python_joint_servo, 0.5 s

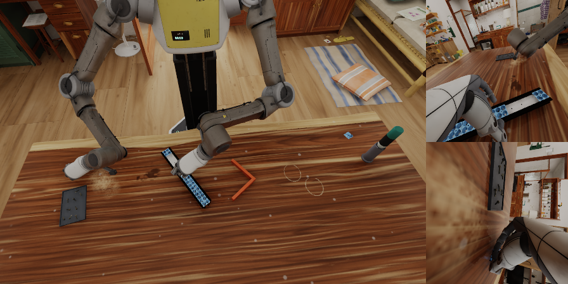R joints 18 48 -46 88 6 -113 66, 456 -563 13, -64 -46 -62, 61 -80 -3, 0, tips 18 41 122, 20 59 124, 7 49 68, -11 47 60. L joints 40 21 -53 99 56 -62 15, 546 -85 73, -28 -18 -94, -54 84 0, 24, tips 15 -23 122, 17 -79 124, 7 -47 80, -11 -44 71. Torso joints 765. Base. Camera 975 4 869, -56 4 -83, 10 99 -2
right.servo_j([0.316, 0.843, -0.800, 1.532, 0.111, -1.964, 1.148])
right.gripper.move(0.000)
right.move_thumb(0.018, 0.041, 0.122)
right.move_index(0.020, 0.059, 0.124)
right.move_middle(0.007, 0.049, 0.068)
right.move_ring(-0.011, 0.047, 0.060)
left.servo_j([0.691, 0.364, -0.923, 1.734, 0.971, -1.083, 0.254])
left.gripper.move(0.024)
left.move_thumb(0.015, -0.023, 0.122)
left.move_index(0.017, -0.079, 0.124)
left.move_middle(0.007, -0.047, 0.080)
left.move_ring(-0.011, -0.044, 0.071)
torso.move(0.765)
base.move(0.000, 0.000, 0.000)

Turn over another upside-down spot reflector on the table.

right.servo_j([0.337, 0.827, -0.804, 1.515, 0.110, -1.972, 1.142])
right.move_thumb(0.018, 0.040, 0.122)
right.move_index(0.020, 0.060, 0.124)
right.move_middle(0.007, 0.048, 0.068)
right.move_ring(-0.011, 0.046, 0.061)
